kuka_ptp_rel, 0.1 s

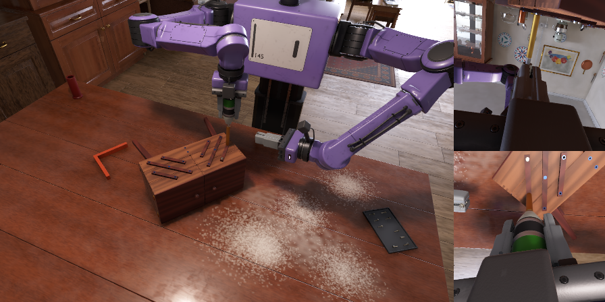R joints 94 33 98 111 -42 -122 106, 419 -59 286, 0 0 -100, 26 -97 0, 37. L joints 112 45 34 109 52 -59 55, 427 48 231, -11 -99 -13, 99 -11 0, 2. Torso joints 769. Base. Camera 1066 182 785, -68 -25 -69, -38 93 3

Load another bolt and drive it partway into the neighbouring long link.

R: PTP_REL {A1 1.75, A2 -1.43, A3 -0.05, A4 -1.49, A5 1.89, A6 -0.61, A7 0.59}
R: GRIP(27.0)
L: PTP_REL {A1 -0.33, A2 -0.32, A3 0.35, A4 -0.01, A5 0.21, A6 0.38, A7 -0.33}
L: GRIP(0.0)
